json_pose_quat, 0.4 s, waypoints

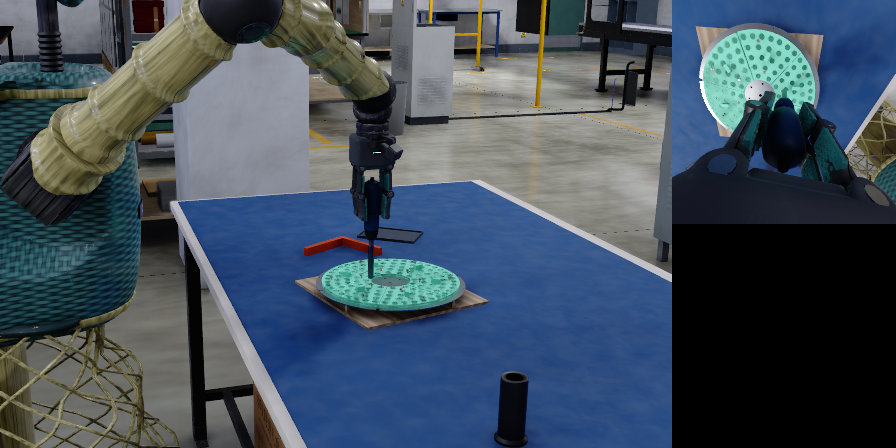R 658 -109 199, 1 1 -100, -99 -15 -1, 34. Base. Camera 370 -1765 646, 12 95 -27, 99 -13 0
{"arm": {"position": [0.658, -0.109, 0.199], "rotation": [0.007, -0.759, 0.651, 0.003], "gripper": 0.034}, "base": [0.000, 0.000, 0.000]}

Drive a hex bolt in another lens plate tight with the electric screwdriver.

{"arm": {"position": [0.640, -0.136, 0.208], "gripper": 0.024}}
